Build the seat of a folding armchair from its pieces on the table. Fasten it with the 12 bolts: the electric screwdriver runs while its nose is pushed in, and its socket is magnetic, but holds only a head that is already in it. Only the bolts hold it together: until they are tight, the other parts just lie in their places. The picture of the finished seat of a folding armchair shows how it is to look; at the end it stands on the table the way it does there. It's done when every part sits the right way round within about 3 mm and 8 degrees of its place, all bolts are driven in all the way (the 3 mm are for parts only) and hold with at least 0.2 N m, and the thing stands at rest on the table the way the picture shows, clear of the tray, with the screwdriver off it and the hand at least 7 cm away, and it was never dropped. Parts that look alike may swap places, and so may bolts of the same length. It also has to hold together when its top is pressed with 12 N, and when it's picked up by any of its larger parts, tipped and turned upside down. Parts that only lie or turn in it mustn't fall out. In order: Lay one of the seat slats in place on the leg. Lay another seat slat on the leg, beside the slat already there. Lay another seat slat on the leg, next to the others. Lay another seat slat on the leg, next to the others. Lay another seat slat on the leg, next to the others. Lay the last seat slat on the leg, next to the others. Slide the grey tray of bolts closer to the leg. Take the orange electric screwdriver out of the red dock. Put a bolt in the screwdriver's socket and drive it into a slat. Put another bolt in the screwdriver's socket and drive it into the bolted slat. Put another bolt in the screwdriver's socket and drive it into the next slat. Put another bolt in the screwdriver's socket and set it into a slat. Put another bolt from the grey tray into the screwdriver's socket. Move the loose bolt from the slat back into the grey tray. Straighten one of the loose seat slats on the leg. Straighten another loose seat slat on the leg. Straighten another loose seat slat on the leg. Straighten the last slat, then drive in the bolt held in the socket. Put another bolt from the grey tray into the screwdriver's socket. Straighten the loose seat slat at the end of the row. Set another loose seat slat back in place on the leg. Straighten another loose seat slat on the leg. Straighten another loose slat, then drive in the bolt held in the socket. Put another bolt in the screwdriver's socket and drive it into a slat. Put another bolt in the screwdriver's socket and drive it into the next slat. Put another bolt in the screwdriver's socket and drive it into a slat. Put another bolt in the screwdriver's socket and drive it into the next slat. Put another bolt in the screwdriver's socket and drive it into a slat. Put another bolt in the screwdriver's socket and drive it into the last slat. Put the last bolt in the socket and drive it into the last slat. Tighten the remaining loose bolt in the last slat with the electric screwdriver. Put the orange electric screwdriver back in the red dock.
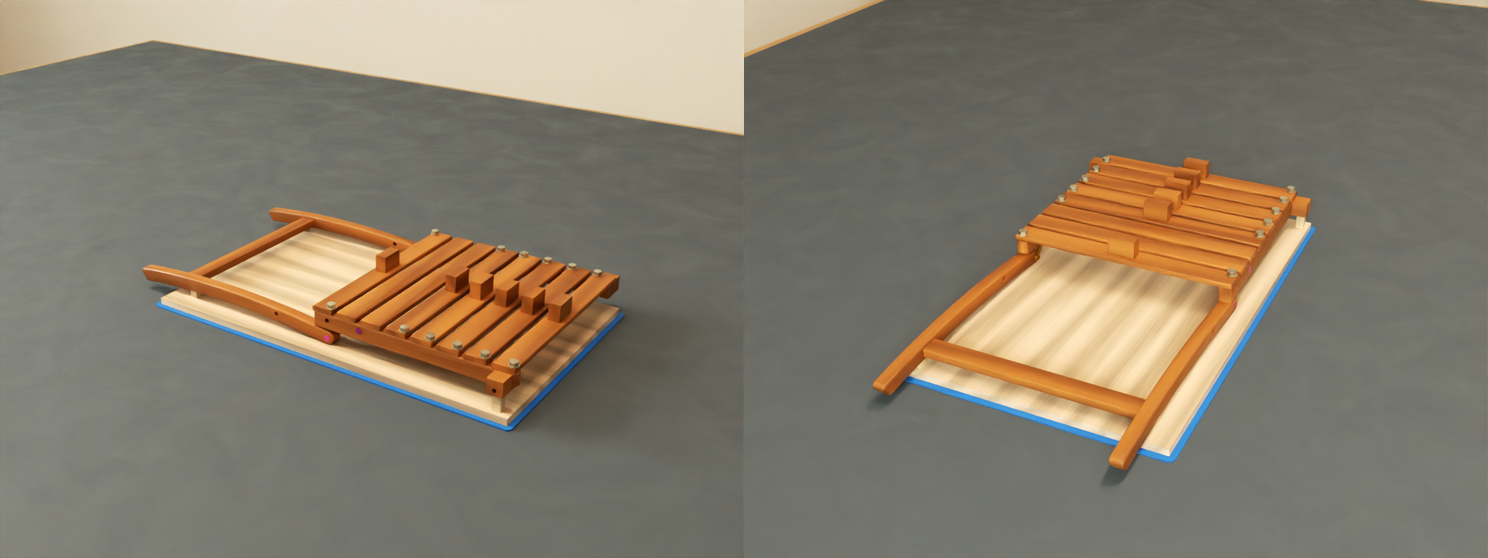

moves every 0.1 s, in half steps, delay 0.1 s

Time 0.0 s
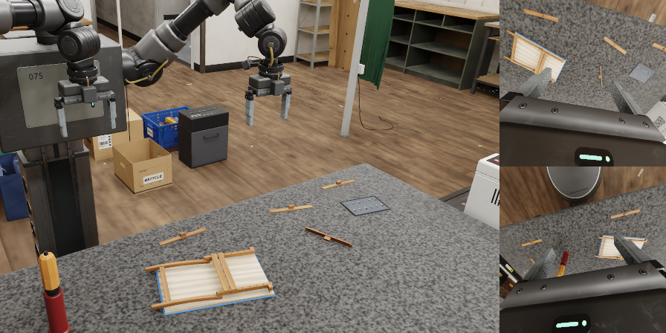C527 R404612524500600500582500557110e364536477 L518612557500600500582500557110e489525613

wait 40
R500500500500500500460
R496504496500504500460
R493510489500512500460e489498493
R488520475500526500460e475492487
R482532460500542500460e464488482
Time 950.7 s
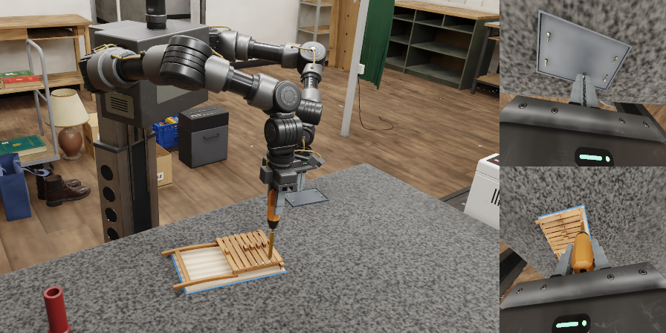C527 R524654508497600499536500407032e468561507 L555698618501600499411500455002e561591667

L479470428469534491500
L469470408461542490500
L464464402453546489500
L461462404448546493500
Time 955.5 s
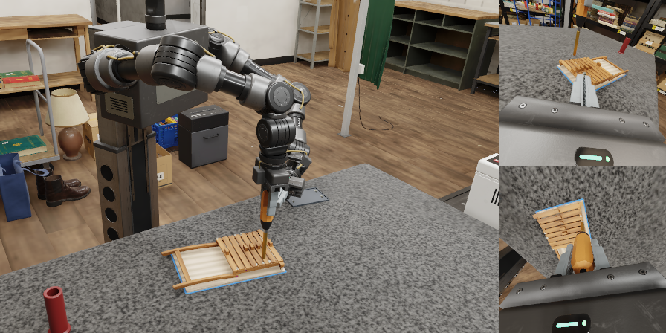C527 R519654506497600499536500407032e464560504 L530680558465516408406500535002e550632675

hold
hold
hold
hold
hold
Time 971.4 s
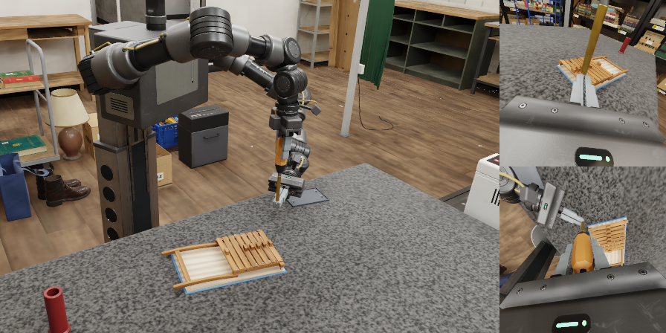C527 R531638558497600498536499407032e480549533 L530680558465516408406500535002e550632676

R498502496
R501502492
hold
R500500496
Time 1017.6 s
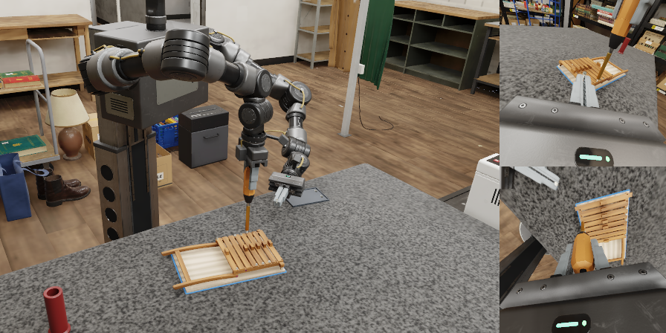C527 R508656542497600499536500407031e467557509 L530679558465516408406500535002e551631675

hold
R504498500
R502500502
R500500504
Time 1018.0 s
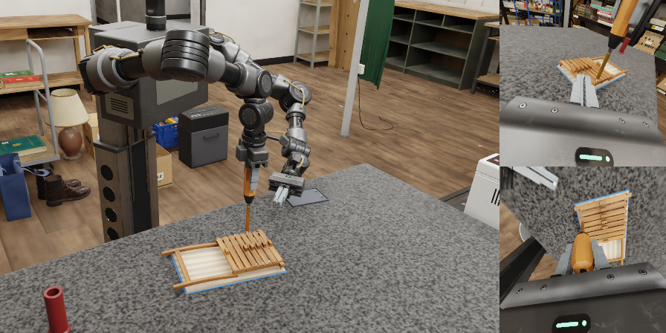C527 R508656541497600498536500407031e468557509 L530679558465516408406500535002e551631675

hold
R496500502
R498498498 L500500500
hold
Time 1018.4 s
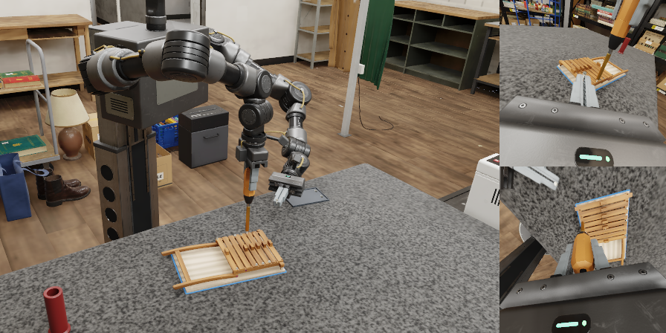C527 R508656542497600498536500407031e468558509 L530679558465516408406500535002e551631675

R500498496
R502498496
R502498500
R502498502
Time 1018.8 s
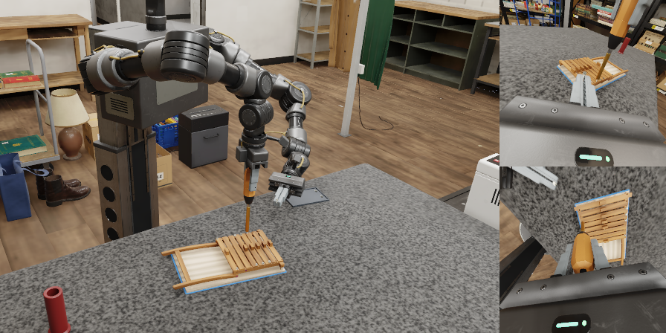C527 R508656541497600499536500407031e468558509 L530679558465516408406500535002e551631675

R500498504
R498498504
hold
hold
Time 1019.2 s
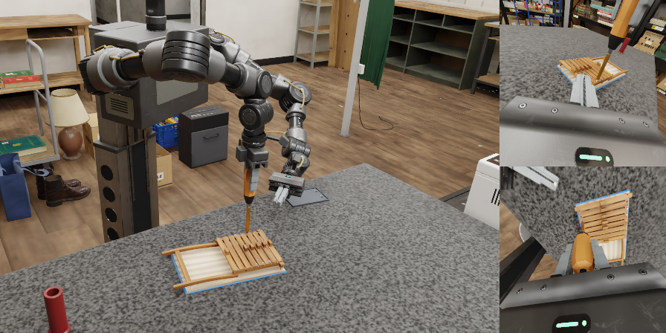C527 R508656542497600498536500407031e468558509 L530679558465516408406500535002e551631675

hold
R500498500
hold
hold
R500498500
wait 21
R498500500
R498504500
R498504498
R500502498
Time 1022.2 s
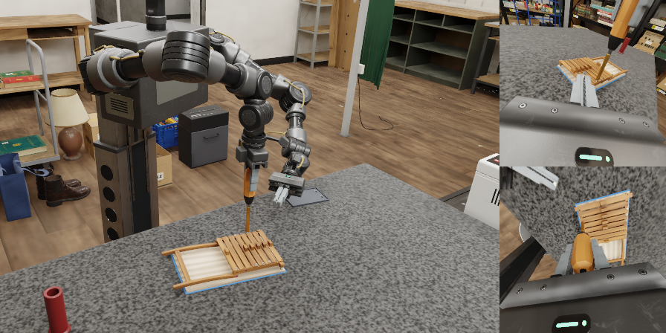C527 R508657542497600499536500407031e468558509 L530679558465516408406500535002e551631675

R502498498
R502498500
R502498504
R499498506
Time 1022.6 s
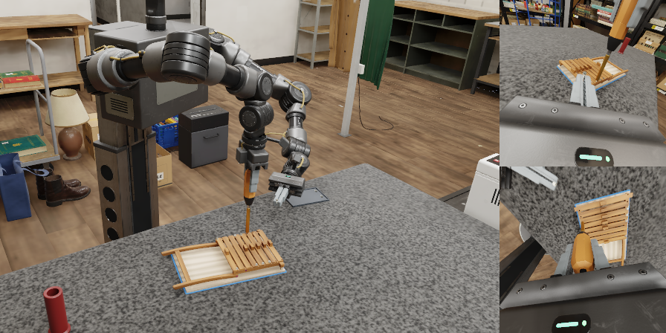C527 R509657541497600499536500407031e468559509 L530679558465516408406500535002e551631675

R498500504
R496500500
R496500498
R496500496
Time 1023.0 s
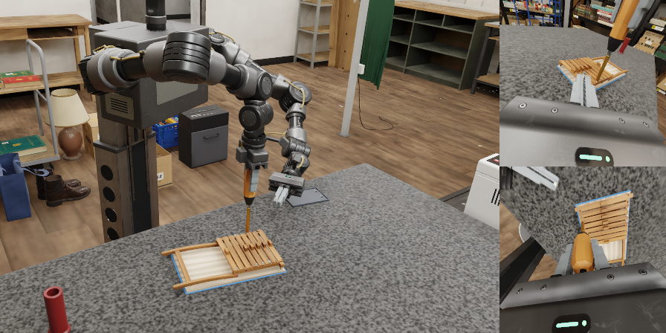C527 R508657542498600498536499407031e468559509 L530679558465516408406500535002e551631675

R500500498
R502500500
hold
R502498504
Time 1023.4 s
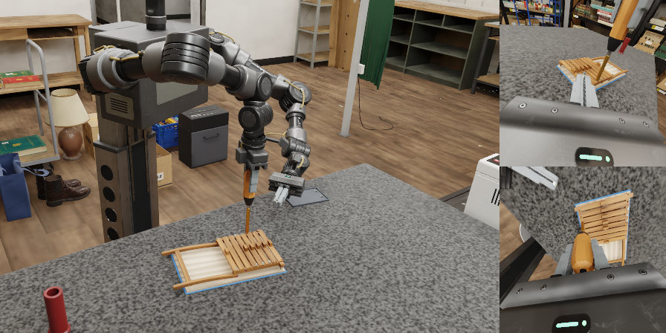C527 R508657542497600499536500407031e468559509 L530679558465516408406500535002e551631675

R500498502
R498498502
R496498500
R496500498
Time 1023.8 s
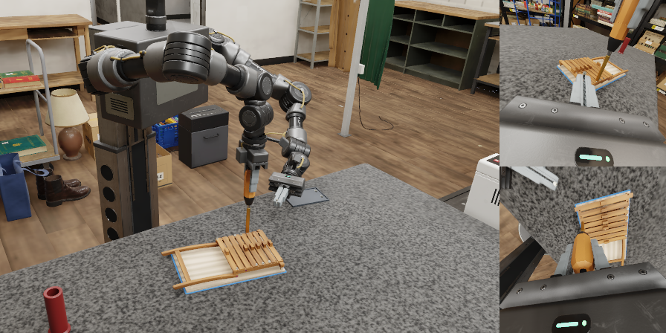C527 R508657542497600498536499407031e468559509 L530679558465516408406500535002e551631675

hold
R500500500
hold
hold
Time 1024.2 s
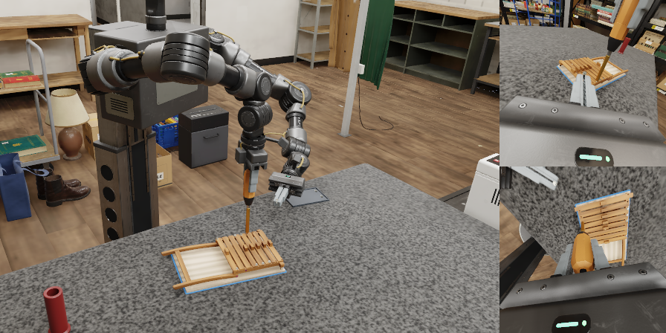C527 R508657542498600499536500407031e468559509 L530679558465516408406500535002e551631675

R500500500
hold
hold
hold
hold
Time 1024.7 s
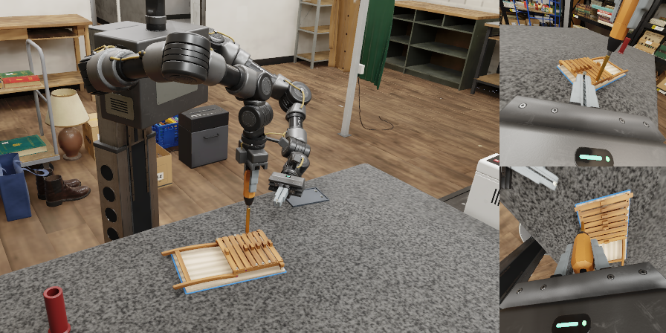C527 R508657542497600499536500407031e468559509 L530679558465516408406500535002e551631675

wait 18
R500506500
R500510500
R500510500
hold
hold
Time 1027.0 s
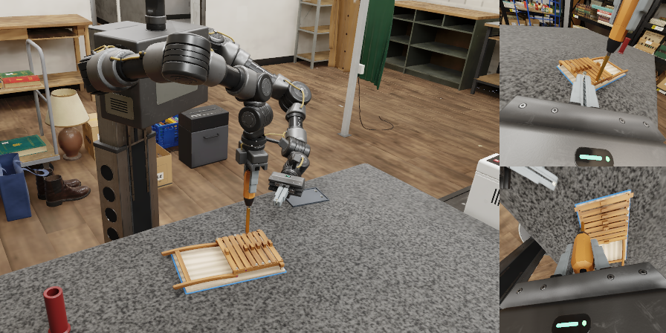C527 R508658542497600498536499407031e468559509 L530679558465516408406500535002e551631675

R498506500
R498506498
R500506498
hold
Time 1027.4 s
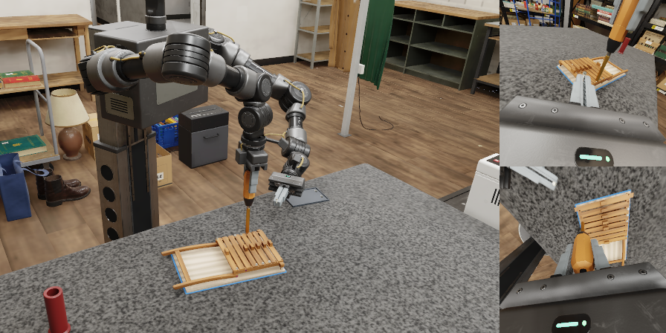C527 R508658542498600499536499407031e468559509 L530679558465516408406500535002e551631675

R502506500
R500506502
R500506504
R500506502
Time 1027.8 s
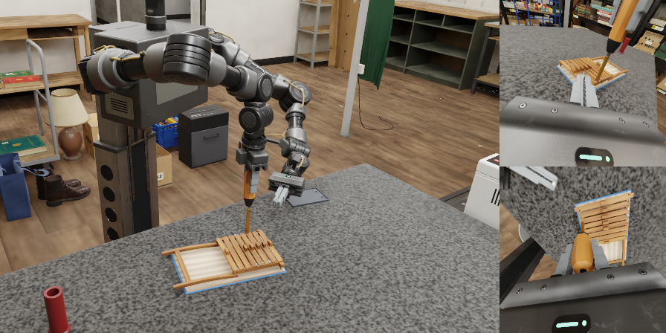C527 R508658542497600498536499407031e469559509 L530679558465516408406500535002e551631675

R500506500
hold
R500508500
hold
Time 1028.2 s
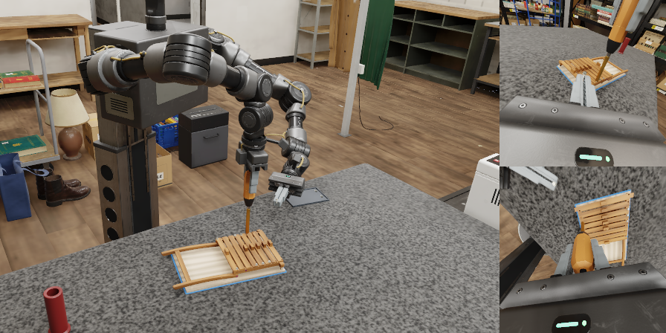C527 R508658542497600498536499407031e469560509 L530679558465516408406500535002e551631675

R498506500
hold
R500506498
hold
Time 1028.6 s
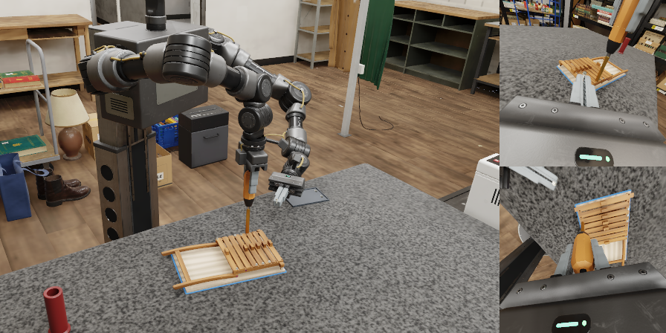C527 R508659542498600498536499407031e469560509 L530679558465516408406500535002e551631675

hold
R500508500
hold
hold
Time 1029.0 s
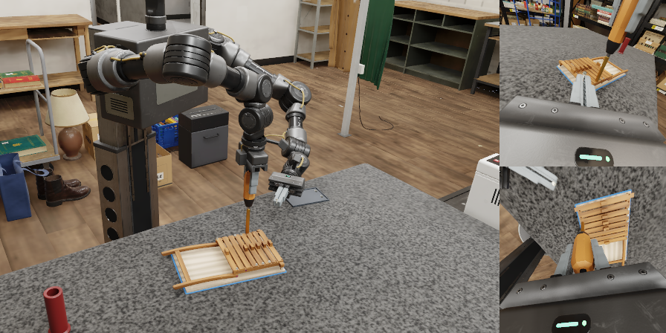C527 R508659542497600498536499407031e469560509 L530679558465516408406500535002e551631675

hold
hold
hold
hold
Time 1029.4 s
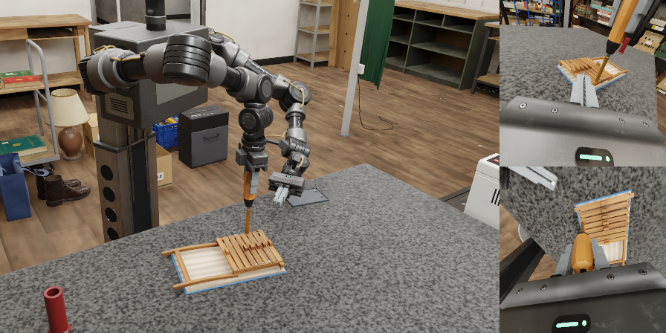C527 R508659542497600498536499407031e469560509 L530679558465516408406500535002e551631675

hold
hold
hold
R500506498e502498502
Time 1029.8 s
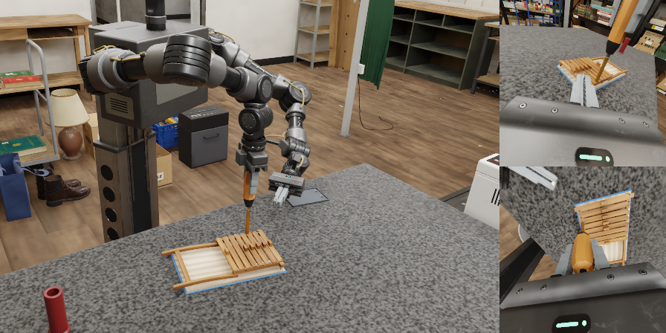C527 R508659542497600498536499407031e469560509 L530679558465516408406500535002e551631675

hold
hold
hold
hold
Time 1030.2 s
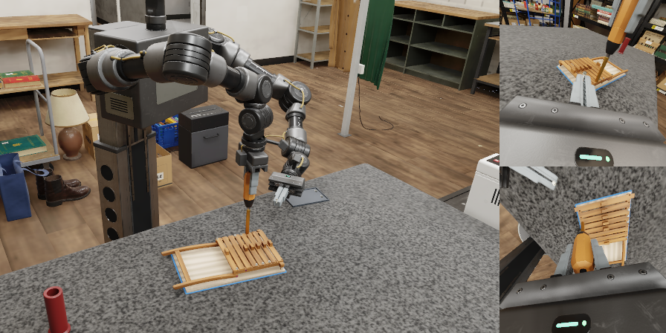C527 R508659542497600499536500407031e469559509 L530679558465516408406500535002e551631675

hold
R500508500
hold
hold
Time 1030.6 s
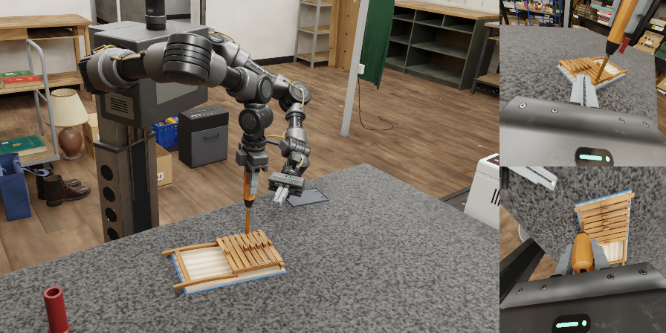C527 R508659542497600498536500407031e469559509 L530679558465516408406500535002e551631675

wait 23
R500496498
R502476498
R502466498
hold
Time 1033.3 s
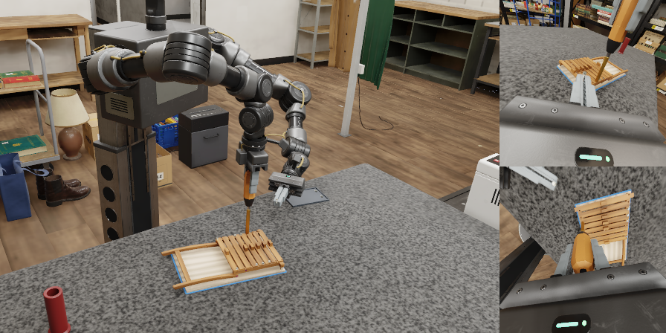C527 R508658542497600499536500407031e468559509 L530679558465516408406500535002e550631675

hold
R500496502
hold
hold
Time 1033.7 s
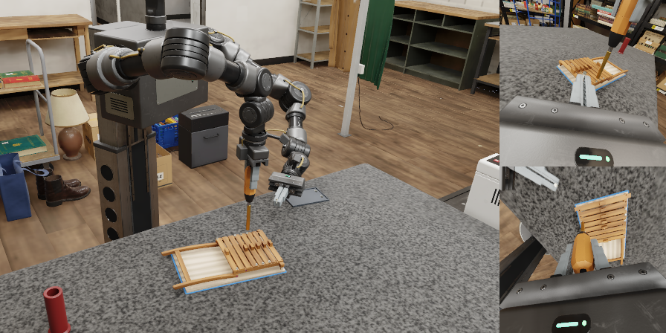C527 R509655542497600499536500407031e468556509 L530679558465516408406500535002e551631675

hold
hold
hold
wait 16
R502490502
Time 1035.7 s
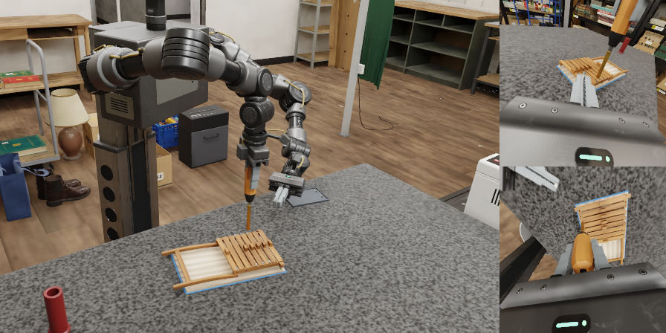C527 R509655542497600499536500407031e468556509 L530679558465516408406500535002e551631675

R505480507
R513456513
R520434518
R528416521
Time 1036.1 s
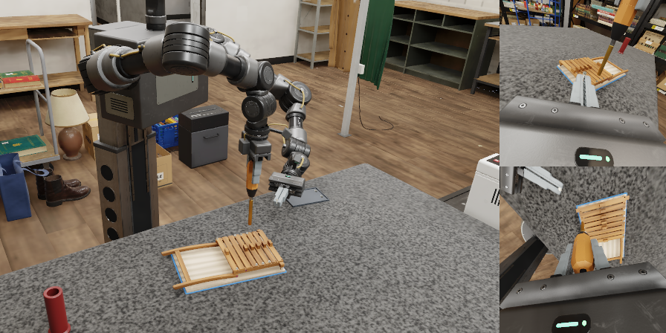C527 R511647543497600499536500407031e468552512 L530679558465516408406500535002e551631675

R534414524
R547430531
R560456540
R566480545
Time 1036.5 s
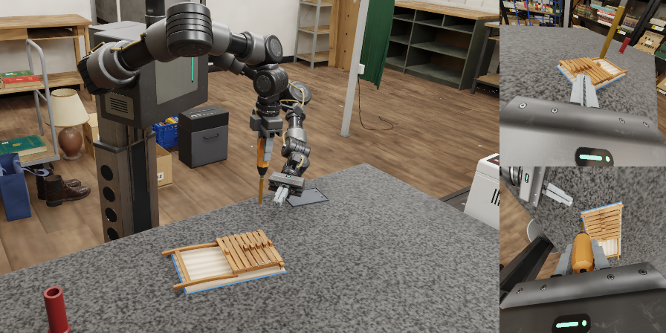C527 R520634550497600499536500407031e471545521 L530679558465516408406500535002e551631675

R558494542
R545504533
R532506523
R519506514
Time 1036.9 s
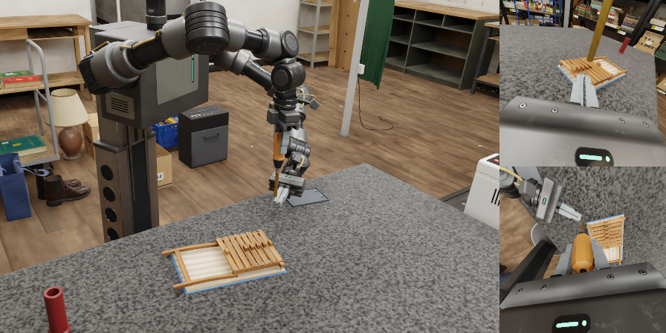C527 R530634557497600499536500407031e478546532 L530679558465516408406500535002e551631675

R507502507
Re499494506
hold
hold
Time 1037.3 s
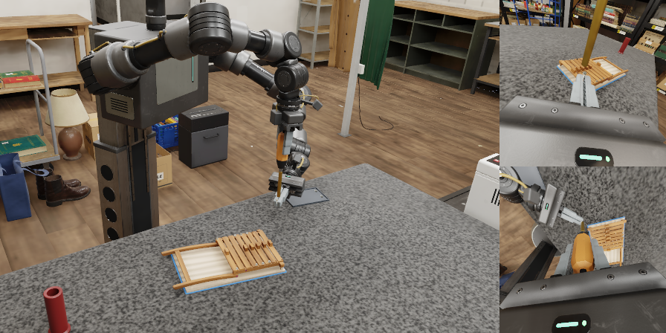C527 R531634558497600499536500407031e479546533 L530679558465516408406500535002e551631675

hold
hold
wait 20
R498502502
R498508504
